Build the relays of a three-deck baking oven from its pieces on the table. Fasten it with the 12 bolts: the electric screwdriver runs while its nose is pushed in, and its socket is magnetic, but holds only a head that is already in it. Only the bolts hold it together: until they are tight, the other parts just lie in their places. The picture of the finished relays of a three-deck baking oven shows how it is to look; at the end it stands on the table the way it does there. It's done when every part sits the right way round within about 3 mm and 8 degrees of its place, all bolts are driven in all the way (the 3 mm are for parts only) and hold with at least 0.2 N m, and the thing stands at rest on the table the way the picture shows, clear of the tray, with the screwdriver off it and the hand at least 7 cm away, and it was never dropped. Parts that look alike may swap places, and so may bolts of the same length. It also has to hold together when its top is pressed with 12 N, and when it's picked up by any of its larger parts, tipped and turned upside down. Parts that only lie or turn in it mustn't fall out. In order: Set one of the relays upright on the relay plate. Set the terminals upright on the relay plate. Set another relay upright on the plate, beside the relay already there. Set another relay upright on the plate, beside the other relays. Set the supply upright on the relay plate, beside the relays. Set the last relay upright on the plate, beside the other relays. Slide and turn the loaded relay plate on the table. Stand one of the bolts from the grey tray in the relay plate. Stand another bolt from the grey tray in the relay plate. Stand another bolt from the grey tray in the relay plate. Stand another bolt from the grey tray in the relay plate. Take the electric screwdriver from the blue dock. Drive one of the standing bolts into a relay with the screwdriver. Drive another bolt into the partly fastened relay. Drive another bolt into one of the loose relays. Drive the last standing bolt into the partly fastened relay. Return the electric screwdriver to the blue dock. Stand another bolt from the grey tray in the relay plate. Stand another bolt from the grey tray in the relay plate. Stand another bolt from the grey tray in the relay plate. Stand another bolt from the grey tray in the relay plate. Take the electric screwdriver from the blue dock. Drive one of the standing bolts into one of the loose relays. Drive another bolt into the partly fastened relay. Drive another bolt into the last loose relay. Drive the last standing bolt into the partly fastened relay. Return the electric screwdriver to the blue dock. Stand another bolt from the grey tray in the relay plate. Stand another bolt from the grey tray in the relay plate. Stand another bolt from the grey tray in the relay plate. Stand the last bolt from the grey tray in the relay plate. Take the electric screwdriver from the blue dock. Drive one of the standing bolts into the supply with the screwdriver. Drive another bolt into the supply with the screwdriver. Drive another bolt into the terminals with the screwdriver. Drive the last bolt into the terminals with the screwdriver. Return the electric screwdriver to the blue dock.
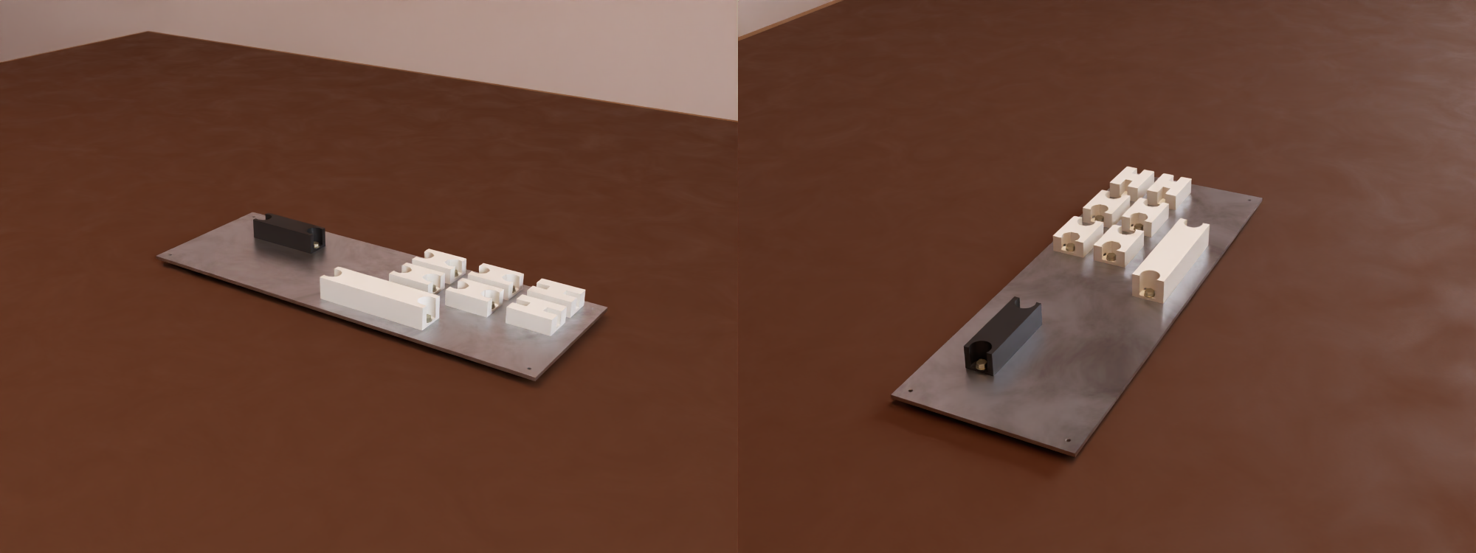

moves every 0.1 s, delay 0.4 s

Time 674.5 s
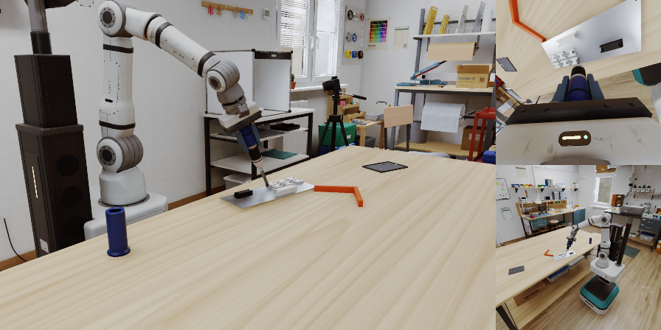C515 R501565531534590527415542468033e403473549

hold
hold
hold
hold
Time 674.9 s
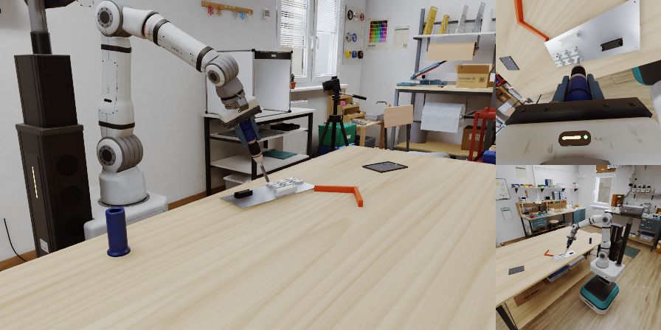C515 R501561531535590527415543468033e401472549

hold
R501498500
R503496501500500501500
R507494504499500502500
R513492511497500504500
R521490517495500506500
R529489523493500508500
R535489526492500509500
R539490529492500510500
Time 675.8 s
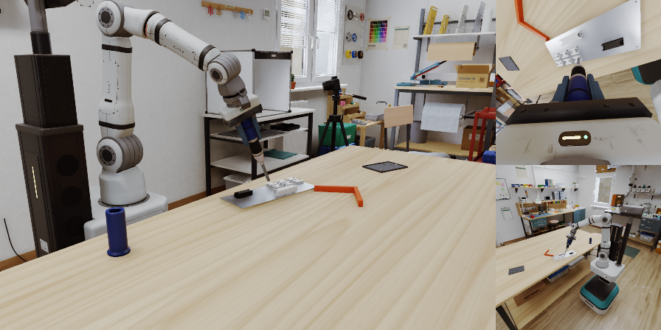C515 R502560531533590526415541468033e402472549

R541491529492500511500
R539494529492500511500
R534496528492500509500
R528499523494500507500
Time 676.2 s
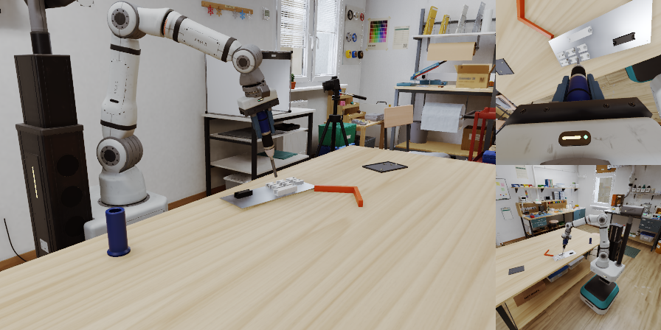C515 R513556540523596517411527464033e413474549

R521501516496500505500
R513503508498500504500
R506502503
hold
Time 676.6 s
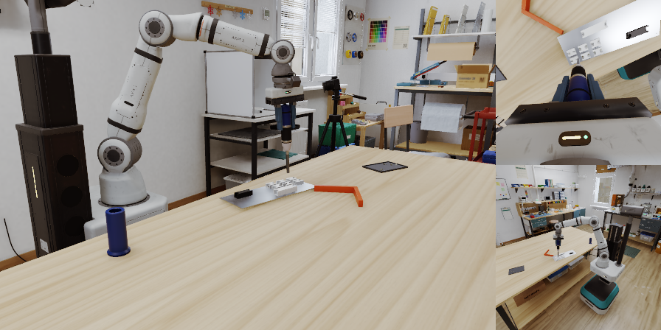C515 R530554552507600505408508462033e434480551

R500499500
R500499500499500500500
R500499500
hold
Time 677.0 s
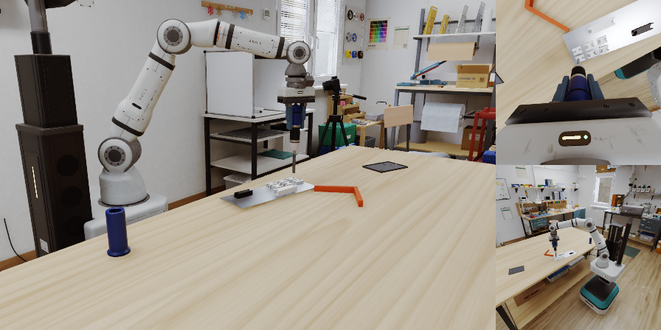C515 R536555556500600501407501462033e443485553

hold
hold
hold
hold
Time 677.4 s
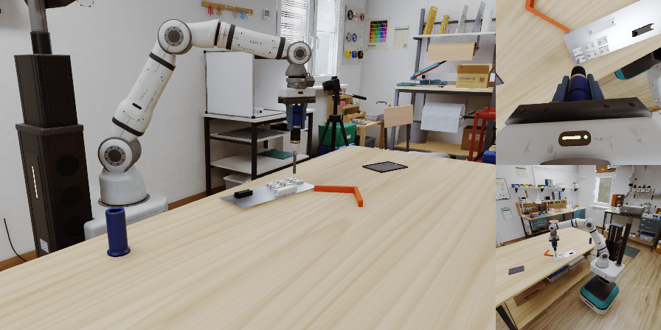C515 R536555556500600500407500462033e443485554

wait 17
R499500501
R499502503
R499505504
R499506504
R500505502
R500503501
R500502500
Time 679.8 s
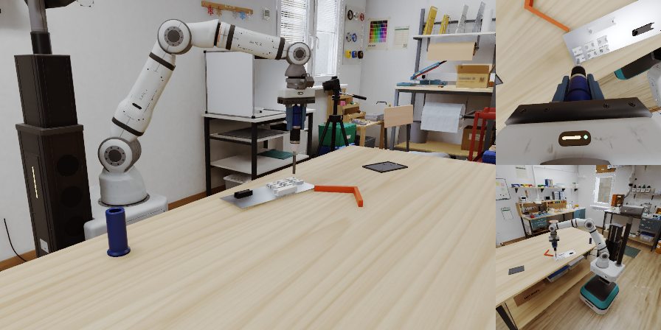C515 R536556557500600500407500462033e443485554

hold
hold
hold
hold
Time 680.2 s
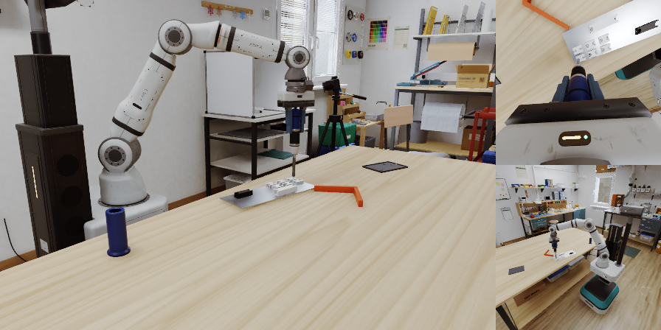C515 R536558558500600500407500462033e444485554

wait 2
R500500500
R500501500
R499501500500499500500
R499501500500490500500
R500501500500477501500
R500501500500465501500
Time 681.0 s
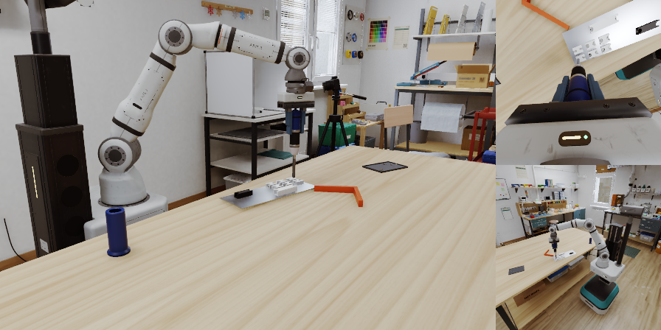C515 R536559558500600500407500462033e444485554

R500501500500457501500
R500500500500457500500
R500500500500463500500
R500500500500483501500
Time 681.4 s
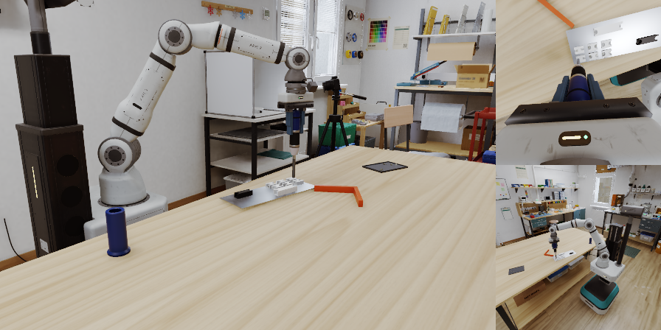C515 R536559558500600500418500443033e444485554

R500500500500509500500
R500500500500530500500
R499500500500542500500
R499500500500543500500
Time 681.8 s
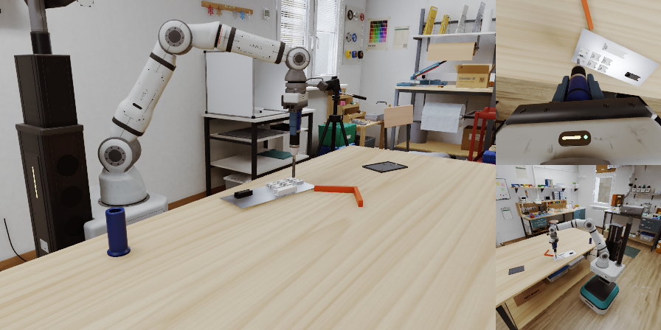C515 R536559558501600500461501408033e444485554

R499499500500539500500
R500499499500528500500
R500499499500514500500
R500499500
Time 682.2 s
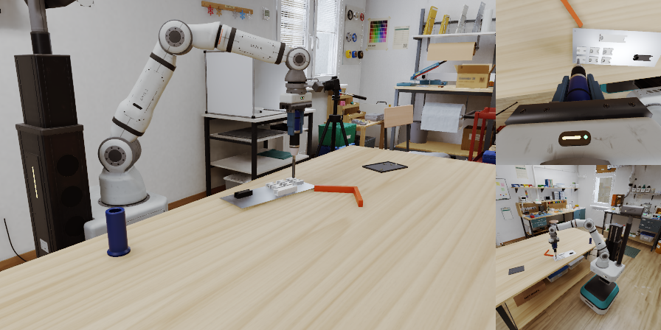C515 R536559558500600500425500434033e444485554

hold
hold
hold
hold
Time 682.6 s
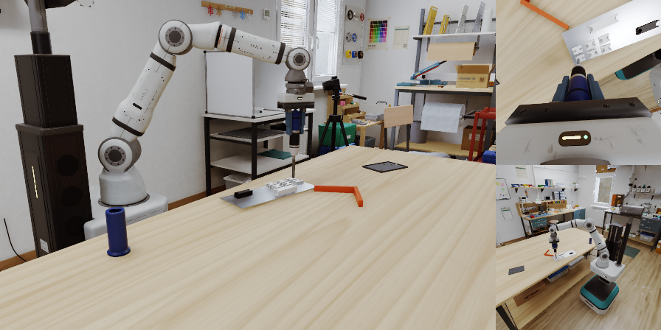C515 R536559558500600500407500462033e444485554

hold
R500495500
R499489501
R498487500
R497490498
R495493491
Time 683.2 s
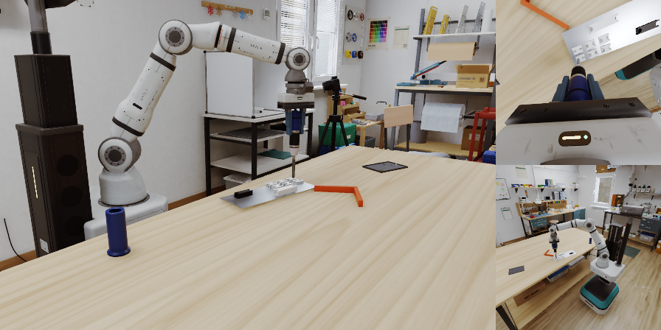C515 R536559558500600500407500462033e444485554

R490494484
R483495474
R479497467
R479499467
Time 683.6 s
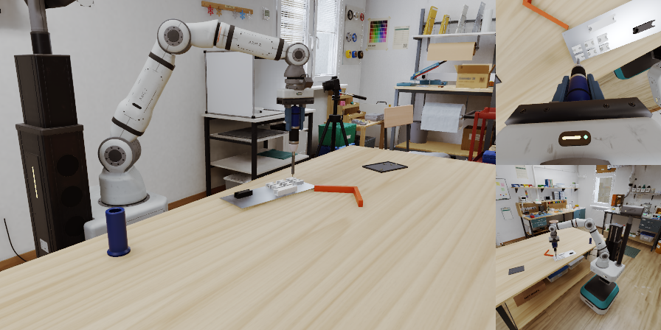C515 R535556558500600500407500462033e443484554

R482502471
R487504480
R493503489
R497501496
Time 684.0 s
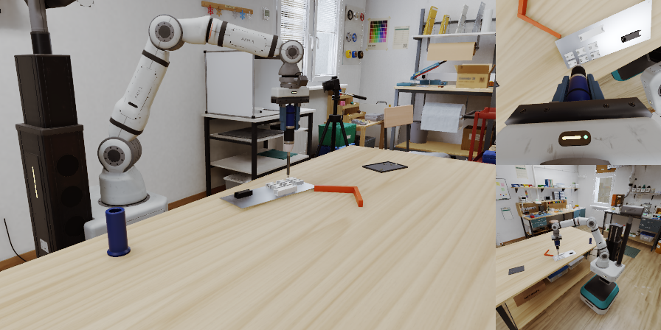C515 R529554548501600500407501462033e437481551

hold
R500499500
hold
hold
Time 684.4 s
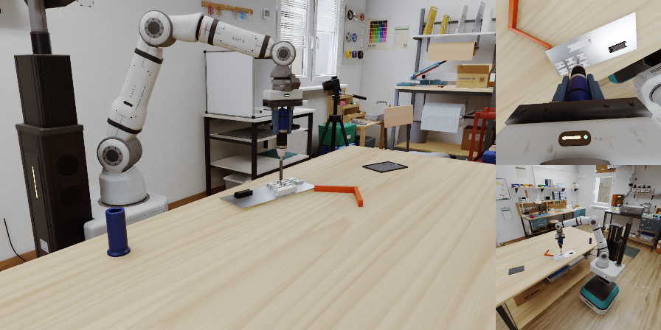C515 R523556539500600500407500462033e432479548

hold
hold
hold
hold
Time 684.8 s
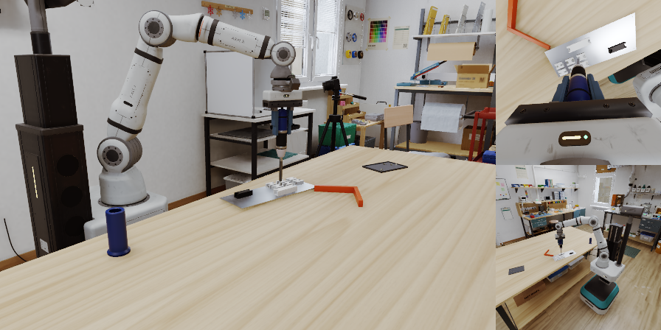C515 R523556539500600500407500462033e432479548

hold
hold
hold
hold
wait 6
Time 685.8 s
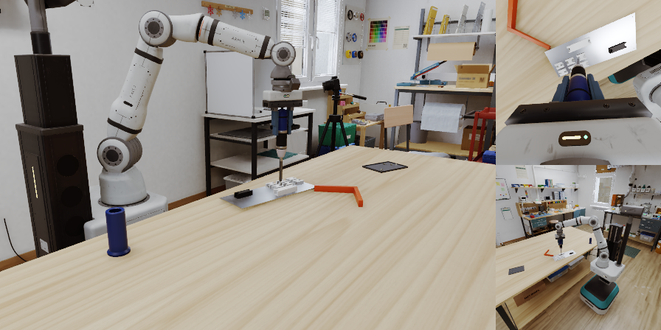C515 R523556539500600500407500462033e432479548

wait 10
R500500499
R500501499
R499503499
R499504499
R500504499
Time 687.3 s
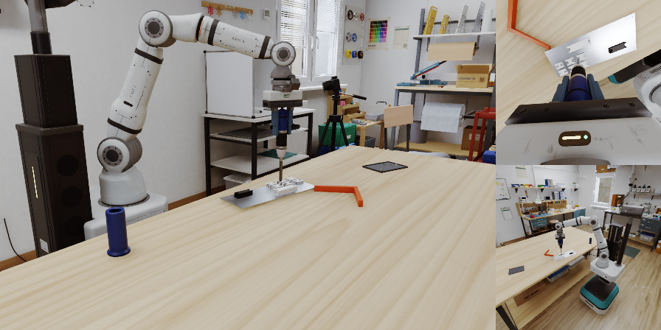C515 R523556539500600500407500462033e432479548

R500503500
R499503501
R500503501
R500504500
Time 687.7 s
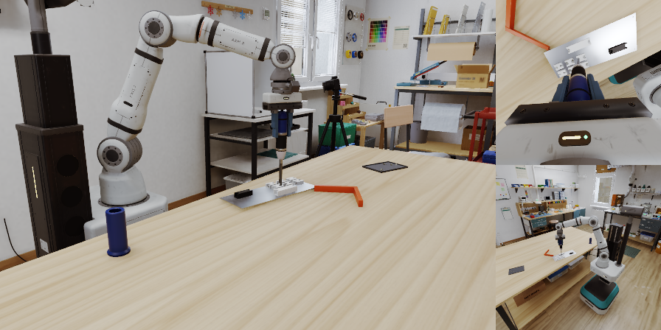C515 R523558539500600500407500462033e432480548

R500504500
R499503500
R500502500
R500499500
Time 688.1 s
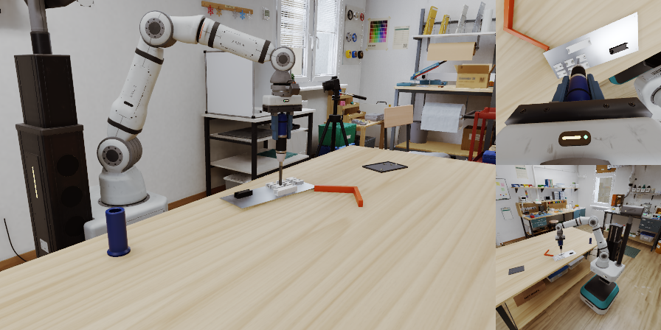C515 R523560539500600500407500462033e433480548

hold
hold
hold
hold
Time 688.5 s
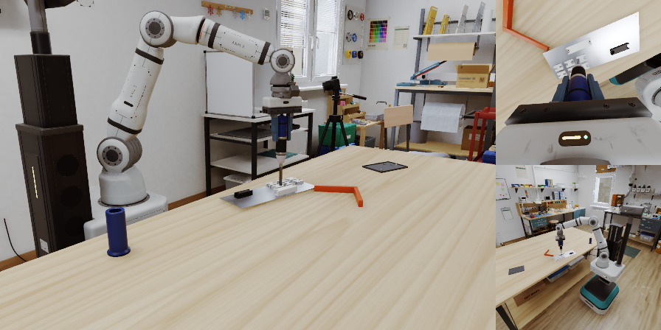C515 R523561539501600500407500462033e433480548

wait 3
R499501500
R499502500
R500504500
hold
hold
R500503500
